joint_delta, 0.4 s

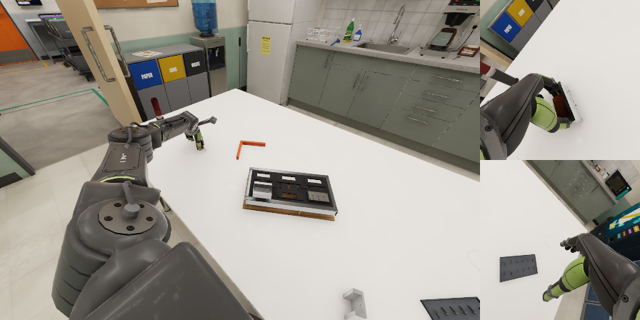R joints 83 72 -64 111 78 -77 28, 484 -326 263, 1 0 -100, 98 18 1, 96, tips 15 -12 123, 21 106 124, 4 106 125, -13 107 122, -28 104 102. L joints 54 71 -68 46 64 -43 50, 459 736 16, 5 -3 -100, -48 -87 0, 48, tips 15 -15 124, 23 -78 125, 6 -78 125, -10 -40 66, -21 -39 59. Torso joints 364. Base. Head 45 42. Camera 81 60 580, 52 53 -67, 71 -71 0

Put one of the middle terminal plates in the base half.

Rt500500500m500500500r500500500l500500500 L500500500500500500500479t503469493i499516498m499515496r500500495l501500496 B500500500 E500500
